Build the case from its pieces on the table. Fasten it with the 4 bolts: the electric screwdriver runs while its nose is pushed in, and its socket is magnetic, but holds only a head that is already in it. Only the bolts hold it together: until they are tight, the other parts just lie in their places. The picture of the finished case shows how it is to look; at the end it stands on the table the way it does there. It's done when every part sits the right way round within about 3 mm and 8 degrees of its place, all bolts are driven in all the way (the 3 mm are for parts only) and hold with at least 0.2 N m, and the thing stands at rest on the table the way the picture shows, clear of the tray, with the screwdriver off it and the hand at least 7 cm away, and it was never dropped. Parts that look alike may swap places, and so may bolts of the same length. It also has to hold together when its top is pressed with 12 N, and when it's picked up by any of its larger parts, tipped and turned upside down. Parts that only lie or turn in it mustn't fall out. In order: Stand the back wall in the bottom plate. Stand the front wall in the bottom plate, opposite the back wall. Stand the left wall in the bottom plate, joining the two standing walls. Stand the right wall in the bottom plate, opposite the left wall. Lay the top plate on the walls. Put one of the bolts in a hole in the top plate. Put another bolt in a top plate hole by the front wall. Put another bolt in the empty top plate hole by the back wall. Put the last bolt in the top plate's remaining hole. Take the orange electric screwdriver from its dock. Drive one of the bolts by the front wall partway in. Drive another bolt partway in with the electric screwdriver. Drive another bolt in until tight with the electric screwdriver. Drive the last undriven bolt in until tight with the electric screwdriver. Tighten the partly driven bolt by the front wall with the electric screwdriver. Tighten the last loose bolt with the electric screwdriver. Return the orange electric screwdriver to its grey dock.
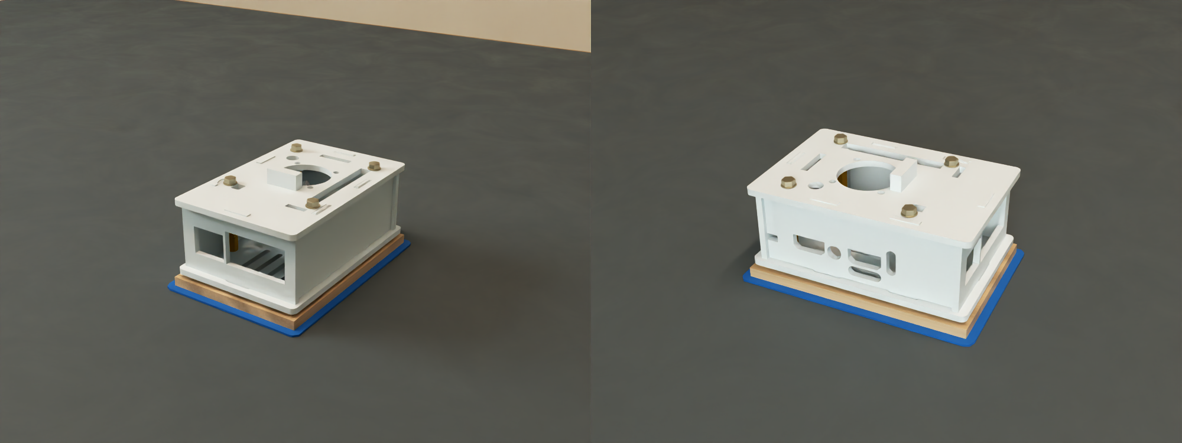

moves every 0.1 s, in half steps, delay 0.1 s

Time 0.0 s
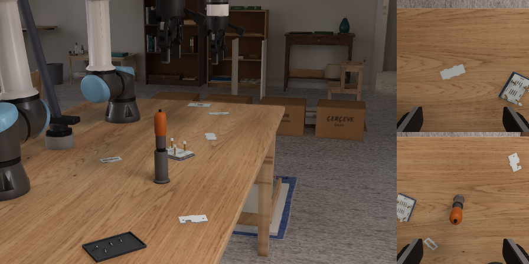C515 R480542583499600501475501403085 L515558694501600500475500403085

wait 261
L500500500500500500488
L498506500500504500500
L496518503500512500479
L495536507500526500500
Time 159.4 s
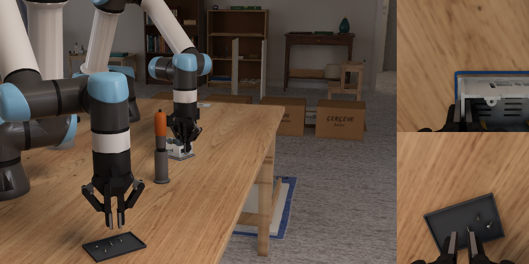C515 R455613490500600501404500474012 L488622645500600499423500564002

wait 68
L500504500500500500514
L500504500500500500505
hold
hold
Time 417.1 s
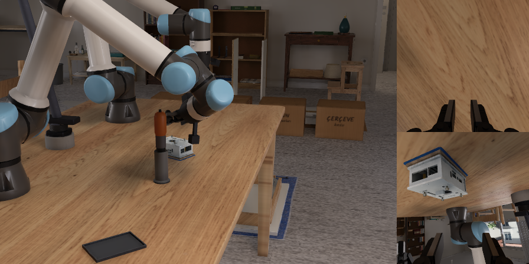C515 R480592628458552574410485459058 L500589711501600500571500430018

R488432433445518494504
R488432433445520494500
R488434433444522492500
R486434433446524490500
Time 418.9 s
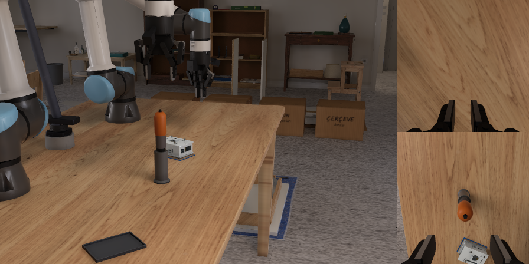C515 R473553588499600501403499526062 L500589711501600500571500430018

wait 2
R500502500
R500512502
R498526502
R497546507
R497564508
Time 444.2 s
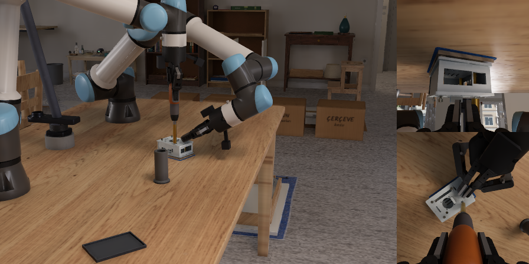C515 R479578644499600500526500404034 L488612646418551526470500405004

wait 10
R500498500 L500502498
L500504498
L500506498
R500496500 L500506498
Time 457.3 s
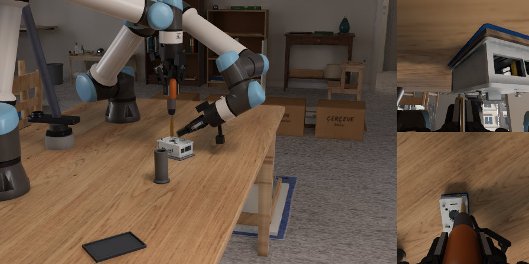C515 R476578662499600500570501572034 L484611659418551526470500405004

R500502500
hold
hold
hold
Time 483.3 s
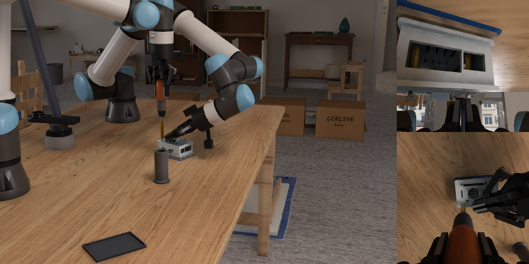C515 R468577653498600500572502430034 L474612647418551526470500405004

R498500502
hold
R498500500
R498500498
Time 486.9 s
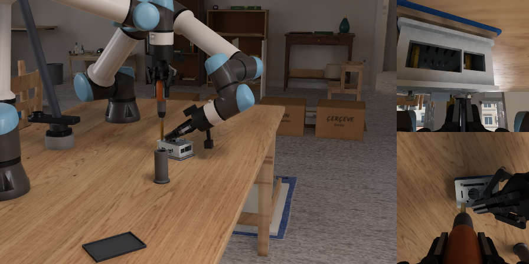C515 R468578653498600500572502430034 L474612647418551526470500405004

R500508500
R500508500
R498508500
R498508500
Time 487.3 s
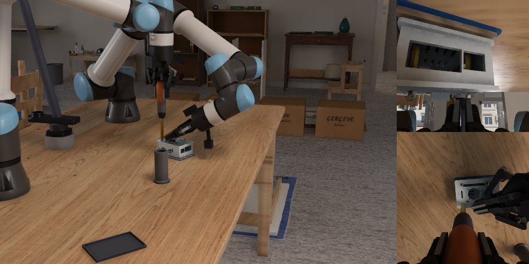C515 R468578653498600500572502430034 L474612647418551526470500405004

R498510500
R500510500
R500510500
R500510500
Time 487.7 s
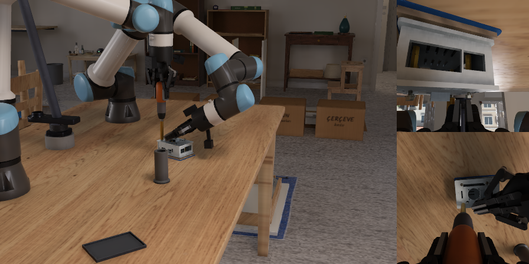C515 R468579653498600500572502430034 L474612647418551526470500405004

R500512500
hold
R500512498
R500514498
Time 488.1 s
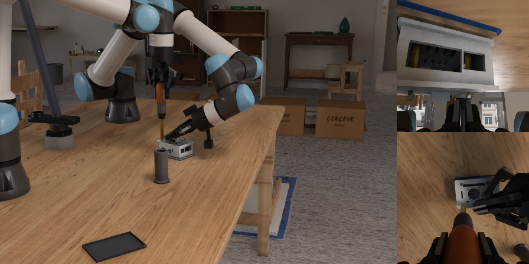C515 R468579653498600500572502430034 L474612647418551526470500405004

hold
hold
hold
hold
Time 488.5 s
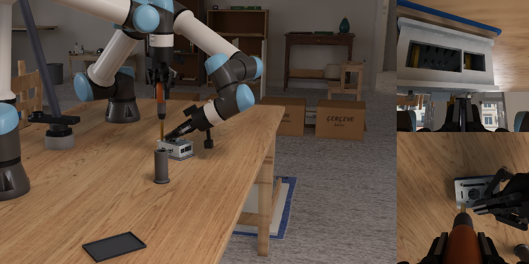C515 R468579653498600501572502430034 L474612647418551526470500405004

hold
hold
hold
hold
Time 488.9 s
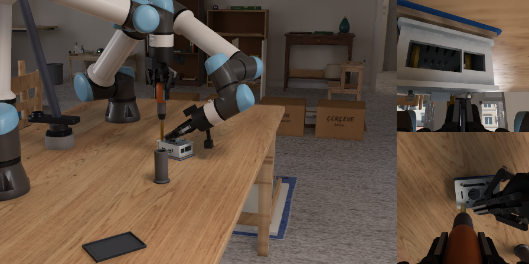C515 R468579653498600501572502430034 L474612647418551526470500405004

hold
hold
hold
hold
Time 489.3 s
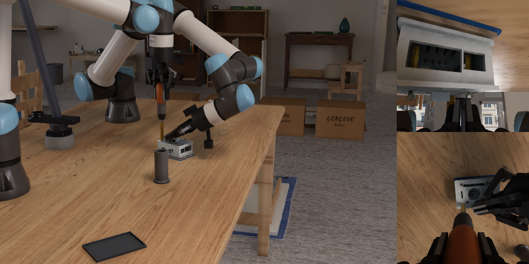C515 R468580653498600501572502430034 L474612647418551526470500405004

hold
hold
hold
hold
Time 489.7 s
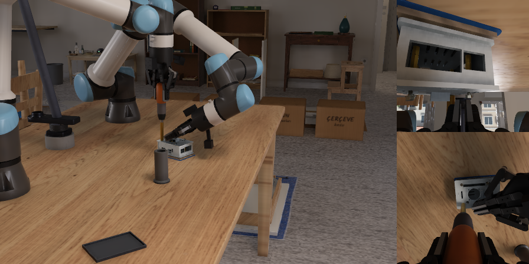C515 R468580653498600501572502430034 L474612647418551526470500405004

hold
hold
hold
hold
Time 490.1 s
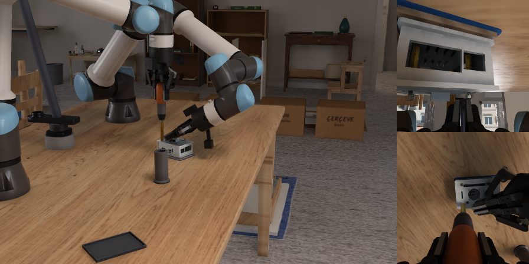C515 R468580653498600501572502431034 L474612647418551526470500405004

hold
hold
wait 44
L500502500
L500506500
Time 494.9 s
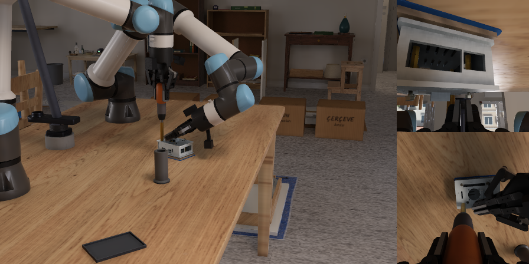C515 R468580653498600501572502430034 L474612647418551526470500405004

L500510500
R500506500 L498508500
R500504500 L498506500
R500500500 L498506500
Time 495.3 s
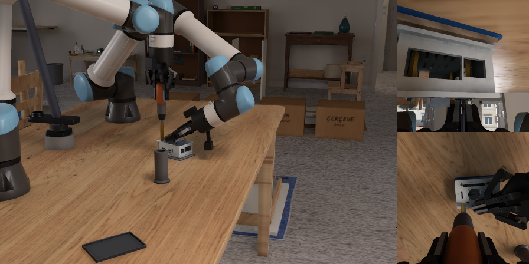C515 R468580653498600501572502430034 L474613647418551526470500405003

R500496500
R500494500
R500492500
R500488500
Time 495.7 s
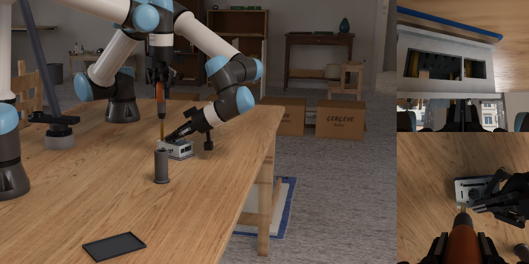C515 R468579653498600501572502430034 L474613647418550526470500405001

R500484500
R500484500
R500488500
R504490499500502500500 L500504500
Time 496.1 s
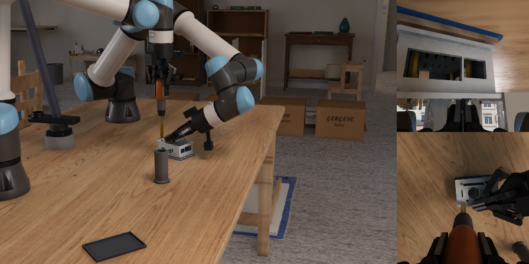C515 R468576653498600500572502430034 L474613647418550526470500405001

R508494501500506500500 L500498500
R514496500500512500500 L506492499
R522498501500518500500 L518482495
R533498501500526500500 L531480489
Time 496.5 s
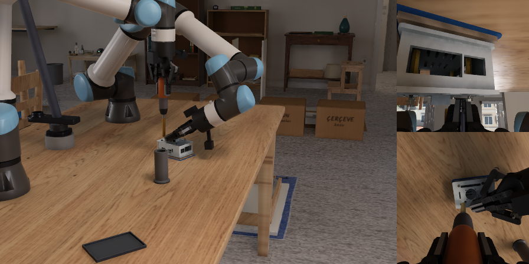C515 R471575653498600500565501424034 L476611647418551526470500405004

R538500500500530500500 L542486486
R542500500500534500500 L545496487
R542500500500534500500 L539508488
R540498498502532498500 L527514492
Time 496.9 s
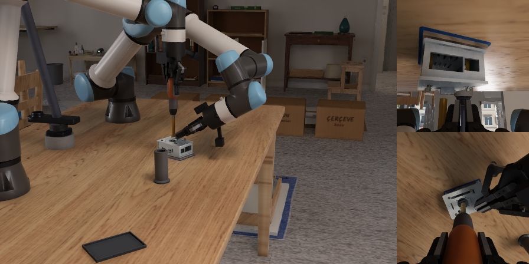C515 R480575653498600500545501411034 L485610644418551526470500405004

R536498499502528498500 L514514496
R528500500500522498500 L502508498
R520500501500516500500
R512500500500510500500 L500500500
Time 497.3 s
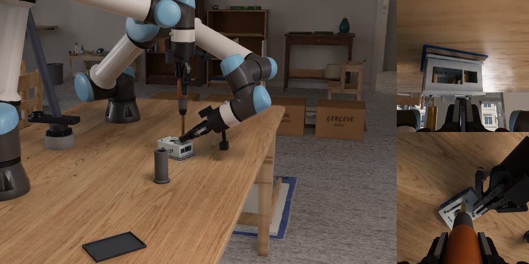C515 R486576653498600501528501404034 L486612643418551526470500405004

hold
hold
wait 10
R500500500
R500502500
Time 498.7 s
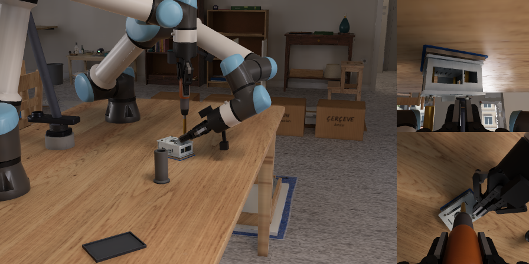C515 R487576653499600501527501404034 L486612643418551526470500405004

R500504500
R500504500
R502504500
hold
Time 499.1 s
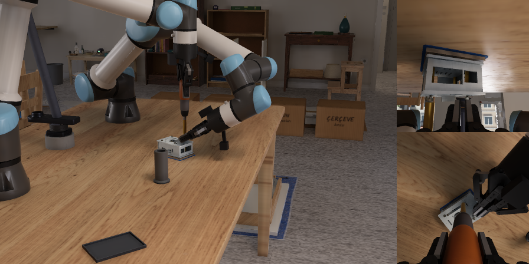C515 R487577653499600501527501404034 L486612643418551526470500405004

R500500502
hold
R498500500
hold
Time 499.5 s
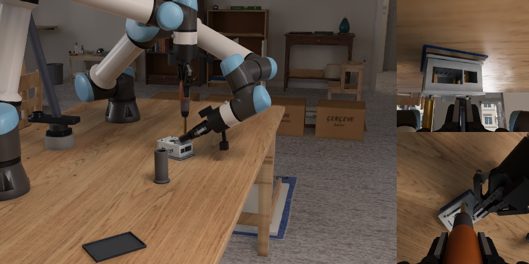C515 R487577653498600501527501404034 L486612643418551526470500405004

R498498498
R500498498
hold
hold
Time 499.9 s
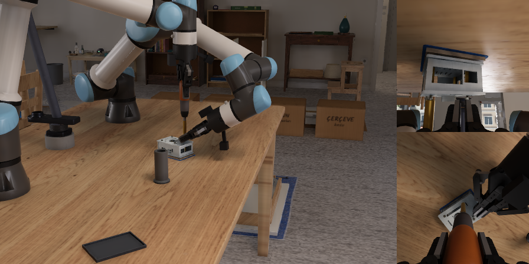C515 R487577653499600501527501404034 L486612643418551526470500405004

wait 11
R500498502500498500500
R500500502500470500500
R500500500500432500500
R500500500500412500500
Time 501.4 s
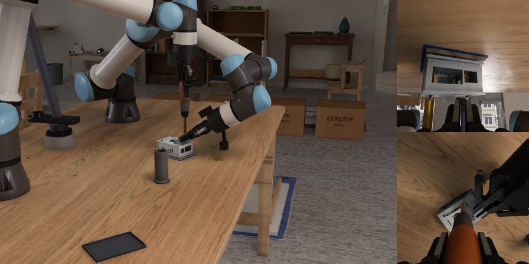C515 R487578653498600501542501409034 L486612643418551526470500405004

R500500500500408500500
R500500500500408500500
R500500498500410500500
R500500498500408500500
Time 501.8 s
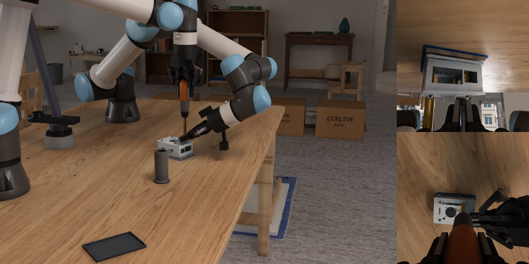C515 R487578653498600500591502458034 L486612643418551526470500405004

R502500500500408500500
R502498502500408500500
R500498502500408500500
R498498500500408500500
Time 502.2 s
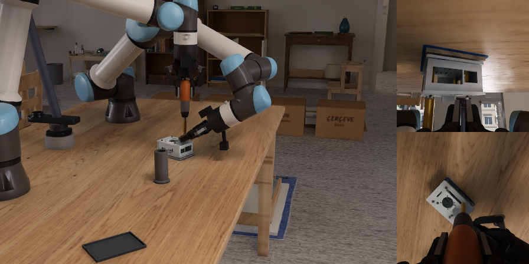C515 R487578653498600500597502525034 L486612643418551526470500405004

R498498500500410500500
R500498500500438500500
hold
hold
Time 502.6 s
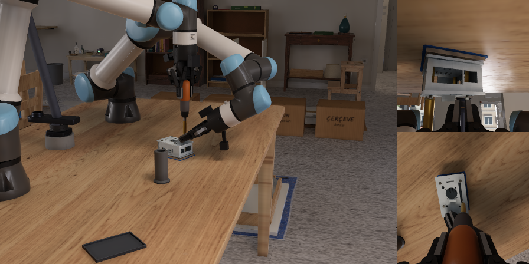C515 R487578653499600500570501571034 L486612643418551526470500405004

hold
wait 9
R500498498
hold
R500500500
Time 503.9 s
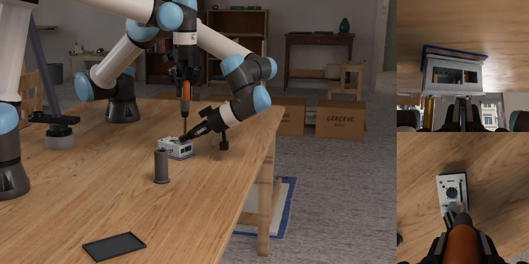C515 R487578653499600500571501571034 L486612643418551526470500405004

hold
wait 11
R500502500
R500504500
R500506500
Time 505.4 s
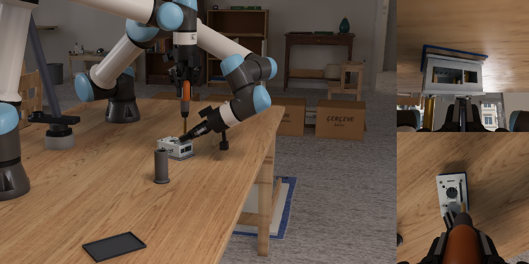C515 R487578653499600500571501571034 L486612643418551526470500405004

R500508500
R500508498
R500510498
R500510500
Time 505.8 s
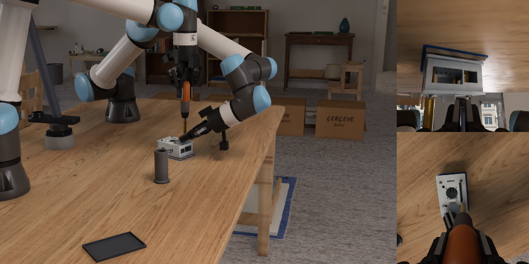C515 R487578653499600500571501571034 L486612643418551526470500405004

R500510500
R500510500
R500512500
hold
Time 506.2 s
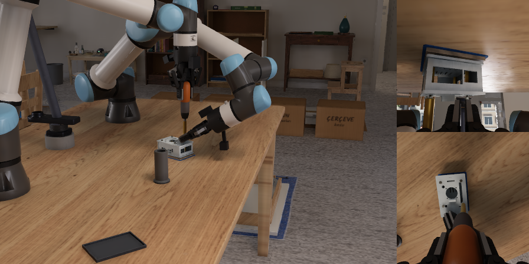C515 R487579653498600500571501571034 L486612643418551526470500405004

hold
R498512498
hold
R500514498
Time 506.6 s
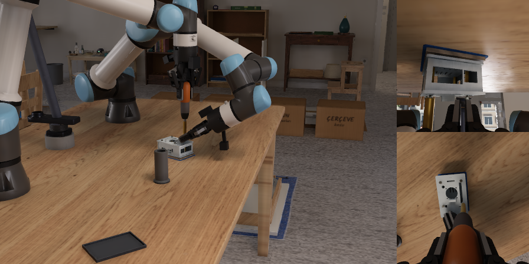C515 R487579653499600500570501571034 L486612643418551526470500405004

R500514500
hold
hold
hold
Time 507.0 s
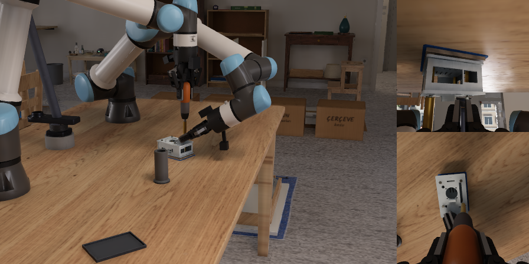C515 R487579653499600500570501571034 L486612643418551526470500405004

hold
hold
hold
hold
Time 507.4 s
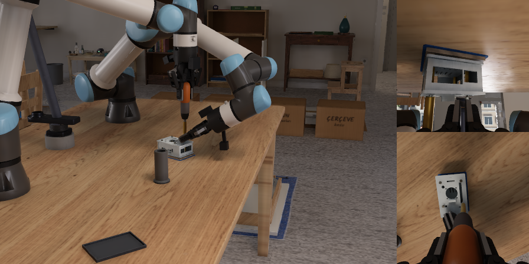C515 R487579653499600500570501571034 L486612643418551526470500405004

hold
hold
hold
hold
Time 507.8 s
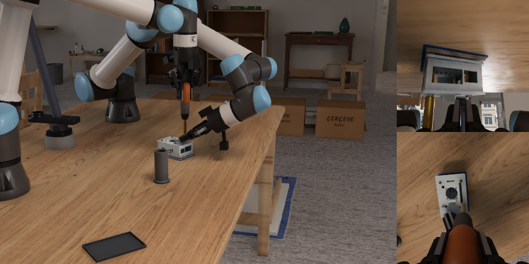C515 R487579653499600500570501571034 L486612643418551526470500405004

hold
hold
hold
hold
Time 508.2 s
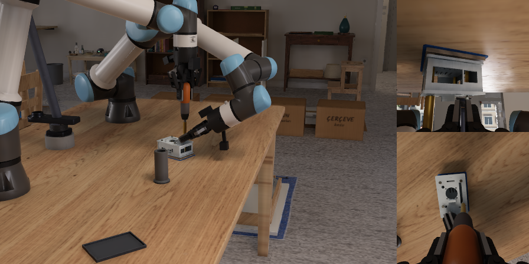C515 R487580653499600500570501571034 L486612643418551526470500405004

hold
hold
hold
hold
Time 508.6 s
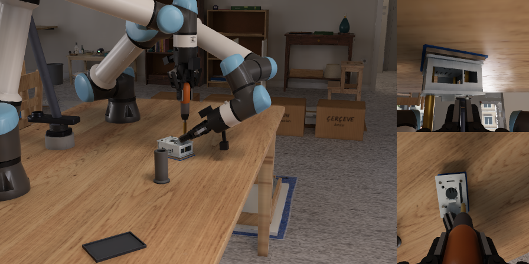C515 R487580653499600500570501571034 L486612643418551526470500405004

hold
hold
R500508498500500500500
hold
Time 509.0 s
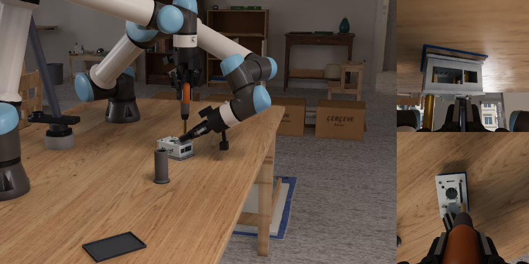C515 R487580653499600500570501571034 L486612643418551526470500405004

hold
hold
hold
hold
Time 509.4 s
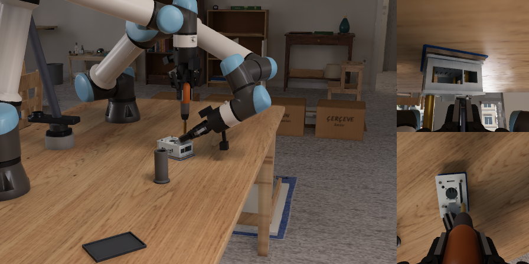C515 R487580653499600500570501571034 L486612643418551526470500405004

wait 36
L500502500
L498504500
R500506500 L498504500
L498506498
R500504500 L500506498
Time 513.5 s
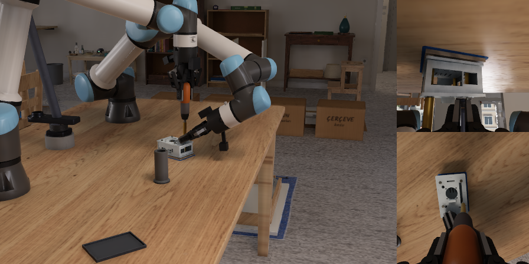C515 R487579653499600500570501571034 L486613643418551526470500405004

R500502500 L500506500
R500498500
R500496500
R500494500
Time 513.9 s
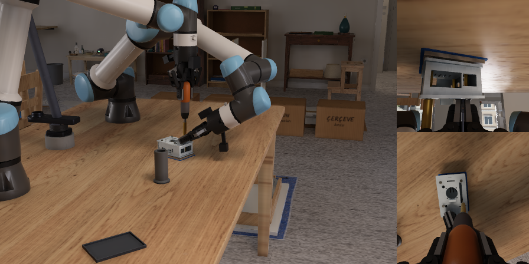C515 R487579653499600500570501571034 L486613643418551526470500405002

R500490500
R500484500
R500482498
R500486500
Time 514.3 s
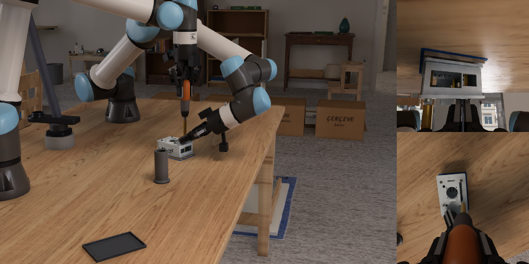C515 R487576653499600500570501571034 L486613643418550526470500405002

R500490500
R500494500 L500502500
L500496500
L502490500
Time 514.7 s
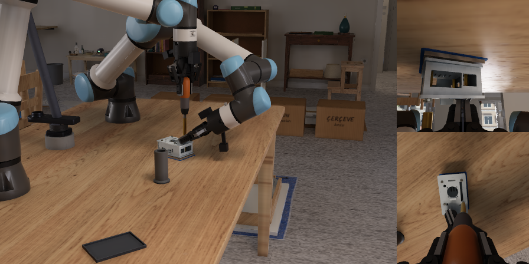C515 R487575653499600500570501571034 L486613643418551526470500405004

L504484497
R498498498 L505488495
R495498495 L505496495
R490500489 L503504495
